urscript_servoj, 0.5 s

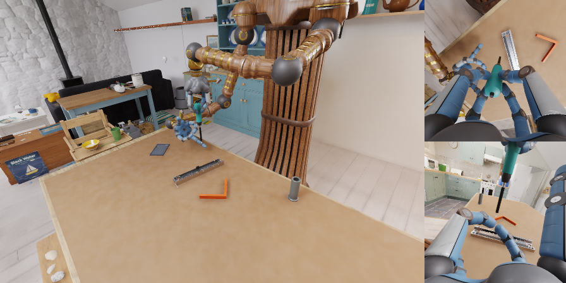R joints 57 14 -35 72 100 -109 27, 577 -242 175, 9 99 6, 85 -5 -53, 4, tips 0 -12 163, 143 0 160, 0 12 163, -146 0 157. L joints 11 77 -81 98 81 -93 7, 592 -152 357, -4 -12 -99, -22 97 -11, 28, tips 0 23 177, 24 -4 179, -3 -25 179, -24 2 175. Torso joints 453. Base. Camera 1251 656 737, -59 -64 -49, -71 70 -7
servoj([1.0026, 0.2524, -0.6153, 1.2584, 1.7376, -1.8995, 0.4631]) # right
rq_move(250) # right
set_thumb([0.000, -0.012, 0.163]) # right
set_index([0.143, 0.000, 0.160]) # right
set_middle([0.000, 0.012, 0.163]) # right
set_ring([-0.146, 0.000, 0.157]) # right
servoj([0.1953, 1.3474, -1.4222, 1.7027, 1.4131, -1.6282, 0.1256]) # left
rq_move(218) # left
set_thumb([0.000, 0.023, 0.177]) # left
set_index([0.024, -0.004, 0.179]) # left
set_middle([-0.003, -0.025, 0.179]) # left
set_ring([-0.024, 0.002, 0.175]) # left
set_torso([0.453])
set_base([0.000, 0.000, 0.0000])

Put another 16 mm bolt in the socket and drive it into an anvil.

servoj([1.0247, 0.2135, -0.6215, 1.3020, 1.6633, -1.9036, 0.6784]) # right
set_thumb([0.000, -0.011, 0.163]) # right
set_index([0.147, 0.000, 0.156]) # right
set_ring([-0.146, 0.000, 0.158]) # right
servoj([0.3350, 1.2488, -1.5246, 1.8024, 1.3219, -1.5782, 0.0667]) # left
rq_move(238) # left
set_thumb([0.003, -0.004, 0.159]) # left
set_index([-0.018, -0.002, 0.148]) # left
set_middle([-0.003, 0.018, 0.148]) # left
set_ring([0.019, -0.002, 0.141]) # left
set_torso([0.454])
set_base([0.000, 0.000, -0.0002])
